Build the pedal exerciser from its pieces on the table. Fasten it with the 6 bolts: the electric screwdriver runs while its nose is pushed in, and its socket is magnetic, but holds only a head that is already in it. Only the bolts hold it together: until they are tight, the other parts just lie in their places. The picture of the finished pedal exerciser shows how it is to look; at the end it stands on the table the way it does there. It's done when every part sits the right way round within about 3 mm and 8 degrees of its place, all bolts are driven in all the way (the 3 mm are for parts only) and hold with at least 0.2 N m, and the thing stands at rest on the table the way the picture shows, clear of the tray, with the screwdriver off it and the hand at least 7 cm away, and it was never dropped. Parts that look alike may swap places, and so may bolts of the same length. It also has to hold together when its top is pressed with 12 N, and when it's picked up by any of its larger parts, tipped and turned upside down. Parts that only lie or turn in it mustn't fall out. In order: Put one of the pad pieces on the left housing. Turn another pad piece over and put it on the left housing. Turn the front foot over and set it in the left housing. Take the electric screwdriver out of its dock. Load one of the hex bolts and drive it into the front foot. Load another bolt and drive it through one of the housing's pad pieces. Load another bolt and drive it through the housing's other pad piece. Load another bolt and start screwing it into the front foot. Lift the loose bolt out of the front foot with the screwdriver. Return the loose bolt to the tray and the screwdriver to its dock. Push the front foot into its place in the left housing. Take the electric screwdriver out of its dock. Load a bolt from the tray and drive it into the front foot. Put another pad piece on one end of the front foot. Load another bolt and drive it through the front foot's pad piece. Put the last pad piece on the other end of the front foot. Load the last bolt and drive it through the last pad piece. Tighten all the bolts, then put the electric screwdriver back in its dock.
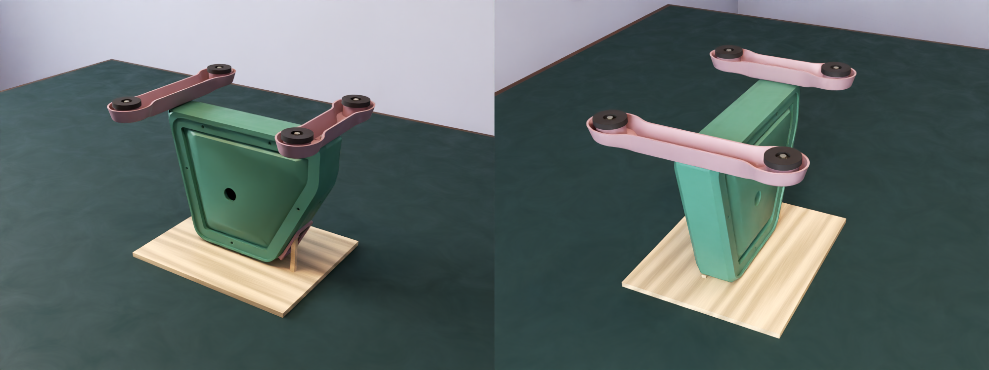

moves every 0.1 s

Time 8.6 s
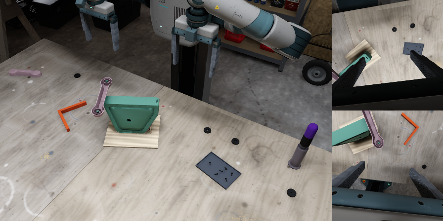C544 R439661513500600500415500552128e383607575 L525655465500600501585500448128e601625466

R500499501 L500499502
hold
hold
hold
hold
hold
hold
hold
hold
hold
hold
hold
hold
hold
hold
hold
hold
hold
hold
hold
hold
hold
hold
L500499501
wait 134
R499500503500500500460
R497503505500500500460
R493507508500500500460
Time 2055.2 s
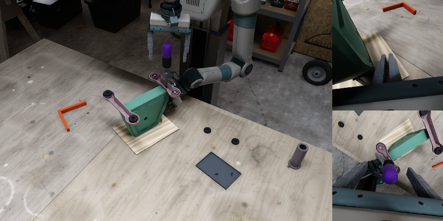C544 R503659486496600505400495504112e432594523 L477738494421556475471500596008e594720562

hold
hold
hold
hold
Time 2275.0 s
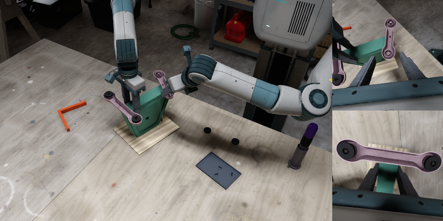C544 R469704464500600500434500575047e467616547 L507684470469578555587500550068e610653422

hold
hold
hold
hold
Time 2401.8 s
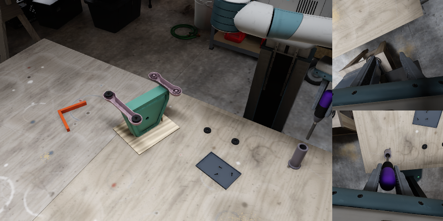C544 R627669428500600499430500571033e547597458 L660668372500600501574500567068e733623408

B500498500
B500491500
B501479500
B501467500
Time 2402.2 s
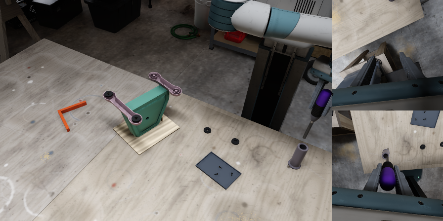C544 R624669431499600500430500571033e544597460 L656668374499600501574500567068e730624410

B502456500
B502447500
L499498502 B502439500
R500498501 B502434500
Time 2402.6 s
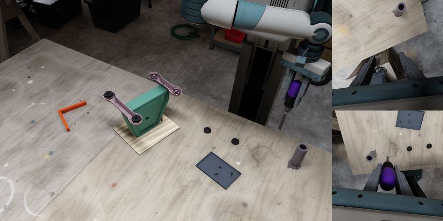C544 R603669442500600499430500571033e525597470 L635668385500600501574499567068e711623420

B502430500
B502429500
B502430499
B502434499
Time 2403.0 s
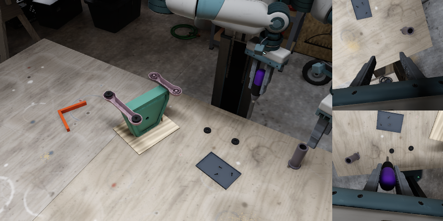C544 R578669456500600499430501571033e501597484 L610668400500600501574500567068e687624434

B502439499
B502447500
B502456500
B502467500
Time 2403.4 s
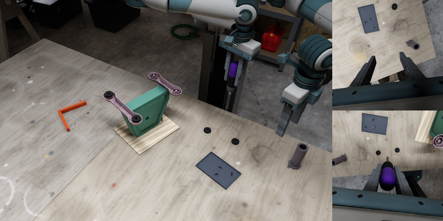C544 R560669466500600499430501571033e482597495 L592668410500600501574499567068e667623445

B501478500
B500490500
hold
hold
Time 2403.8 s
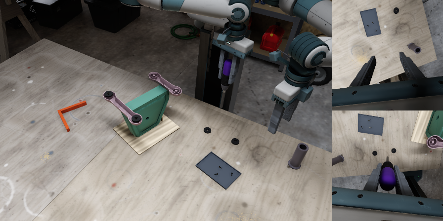C544 R557669468500600499430500571033e477597498 L589668412500600501574499567068e662623448

hold
hold
hold
hold
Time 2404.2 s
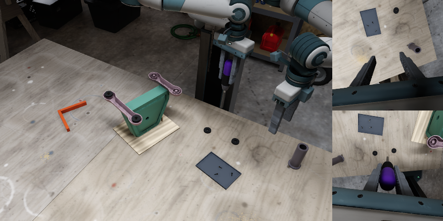C544 R556669468500600499430500571033e477597498 L589668412500600501574499567068e662624448

hold
hold
hold
hold
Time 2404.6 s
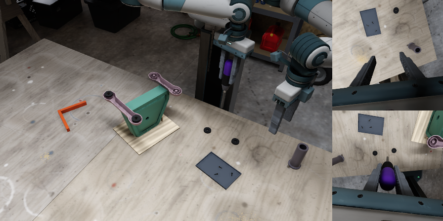C544 R557669468500600499430500571033e477597498 L589668411500600501574500567068e662623448

hold
hold
hold
hold
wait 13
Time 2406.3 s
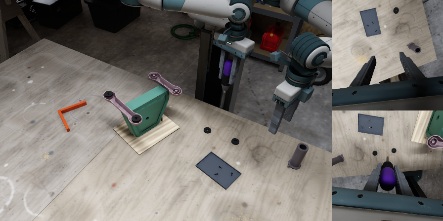C544 R557669468500600499430500571033e477597498 L589668412500600501574500567068e662624448

L500499502500500500460
R499497503 L498501502500500500460
R497494504 L496504502499500499460
R494489508 L490510503498500499477
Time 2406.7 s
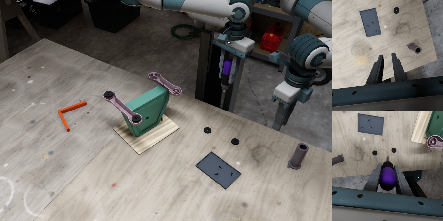C544 R556669469500600499430500571033e476597498 L589668412500600501574499567023e662624448

R490484511 L483516505498500498500
R484477515 L475525507497500497500
R478470517 L468533509496500496500
R475466520 L463539510495500496500
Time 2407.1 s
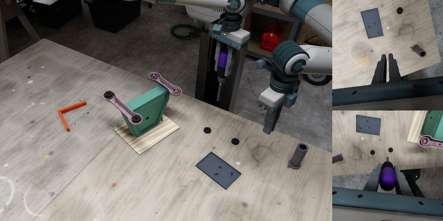C544 R551662473500600499430501571033e472594500 L581677413504600497574499567007e657627445

R475464523 L461543510495500496500
R477464524 L460544510494500496500
R479464525 L461544509494500496500
R480467522 L462543509494500496500
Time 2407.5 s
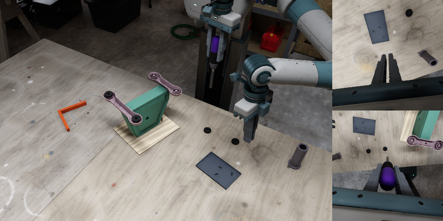C544 R544651479500600499430501571033e464587504 L569691416508599492574499567007e646635442

R482472520 L463543509495500496500
R486478515 L466539509495500496500
R489484511 L469534510496500496500
R494489507 L476524508496500497500
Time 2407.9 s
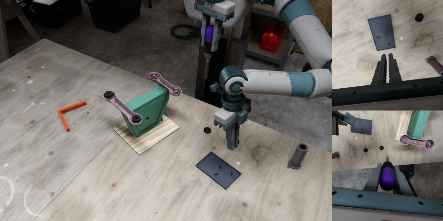C544 R540645484500600499430501571033e459583508 L558703418513598487574499567007e635643440

L483515508
L491508506
hold
L498500502
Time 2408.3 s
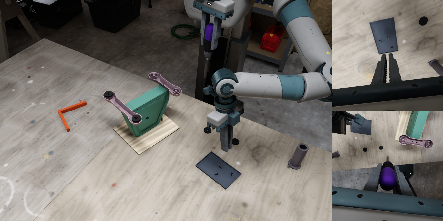C544 R539644484500600499430500571033e458582508 L555707419514598485574499567007e630646439

hold
hold
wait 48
L499497502
L499495501
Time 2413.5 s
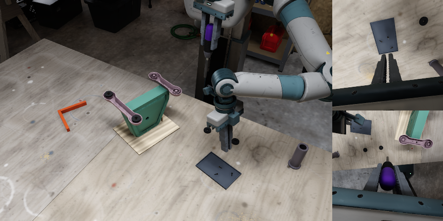C544 R539644484500600499430500571033e458582508 L555707419514598485574499567007e630646439

L499492501
L500489501e499489496
L500489501500499500500
L501491502500498501500e502485496
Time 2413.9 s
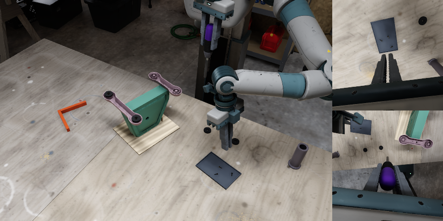C544 R539644484500600499430500571033e458582508 L555704419514598485574500568007e630643439

L501501503501494502500
L501513504502491504500
L503528505503487505500
L504541506505484506500
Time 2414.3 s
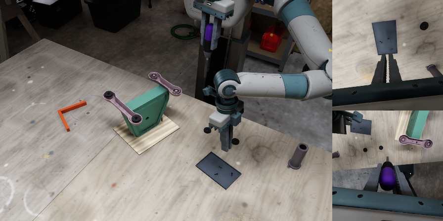C544 R539644484500600499430500571033e458582508 L555708420511599489567501575007e631643439

L505550506505482507500
L504554505505482506500
L502549505504485505500
L501541504503488504500
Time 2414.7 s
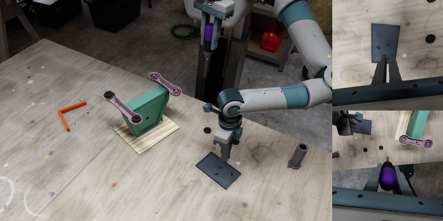C544 R539644484500600499430500571033e458582508 L557723421507600496553500585007e635650442

L500530504502492503500
L501519503501495502500
L501510503
hold
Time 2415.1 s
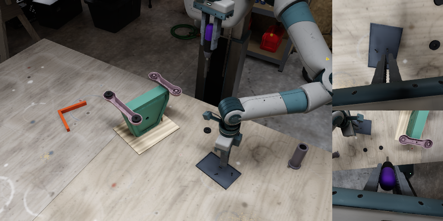C544 R539644484500600499430500571033e458582508 L557731422505600498547499588007e635654444

hold
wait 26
L500499501
L500501501
L500503501
